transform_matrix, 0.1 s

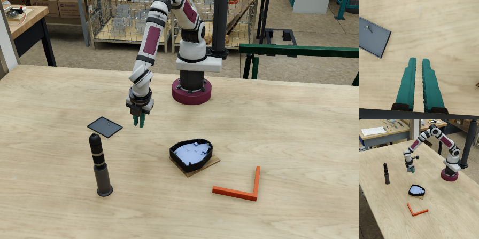R 345 -146 89, -30 -17 -94, 14 96 -22, 10. Camera 1242 121 795, -79 -11 -60, -14 99 0
matrix: -0.942 0.144 -0.302 0.345 0.202 0.964 -0.171 -0.146 0.267 -0.222 -0.938 0.089; gripper: 0.010

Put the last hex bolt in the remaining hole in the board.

matrix: -0.947 0.074 -0.313 0.335 0.095 0.994 -0.054 -0.166 0.307 -0.081 -0.948 0.086
